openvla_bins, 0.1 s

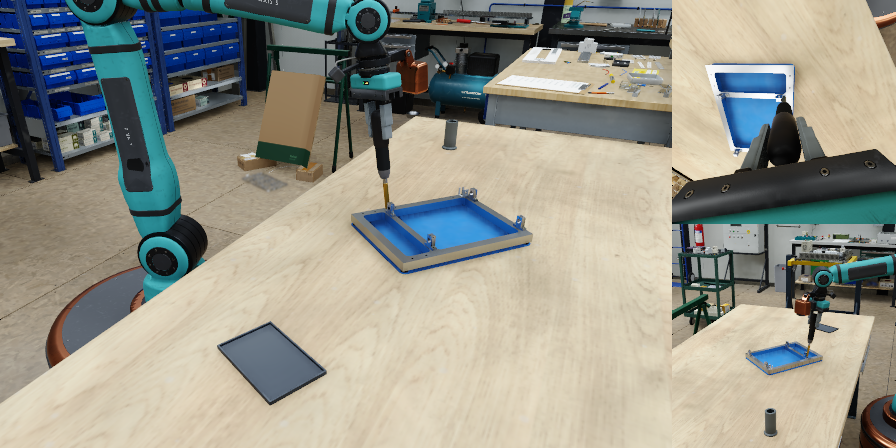R 94 -195 1097, 13 92 38, -58 -24 78, 35. Base. Camera 518, 0 -90 -44

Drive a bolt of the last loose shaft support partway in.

129 128 129 128 128 128 0 128 128 128
